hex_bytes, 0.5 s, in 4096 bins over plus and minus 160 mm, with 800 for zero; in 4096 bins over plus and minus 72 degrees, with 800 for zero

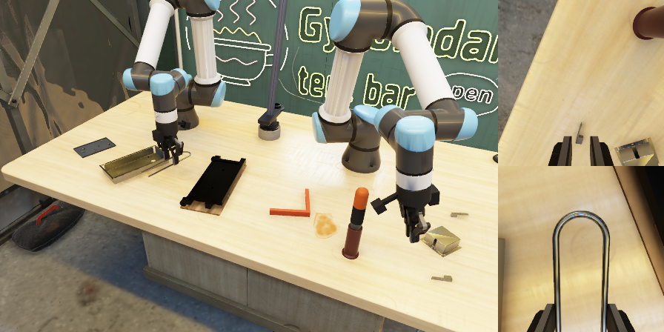R -284 712 1172, -1 100 0, 75 1 -66, 44. L 400 638 695, 20 98 -3, -6 4 100, 16. Camera 811, 0 54 84, 100 0 0

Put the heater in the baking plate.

AF9C9C832800809632A565797F9BDD80B7BD925CF9
